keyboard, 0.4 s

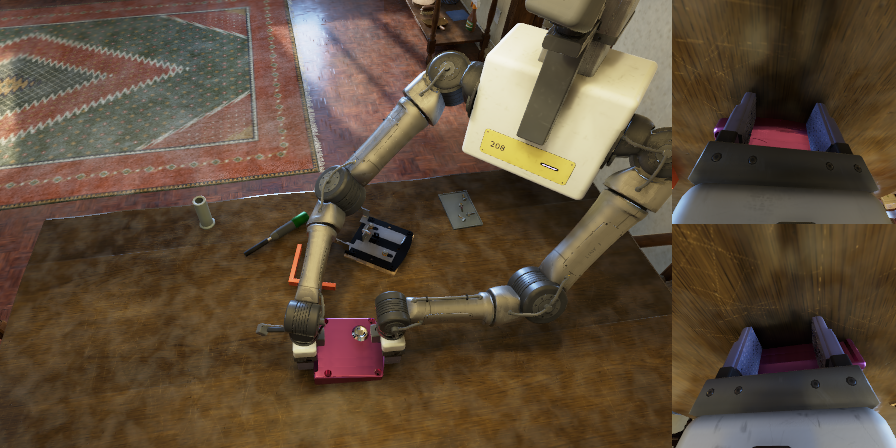R -91 1080 473, -4 100 0, -7 0 100, 64. L 122 1080 488, 5 100 0, 7 0 -100, 64. Base. Camera 1095, -1 77 63, 100 1 0

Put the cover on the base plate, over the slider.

R> r11 s1 L> r11
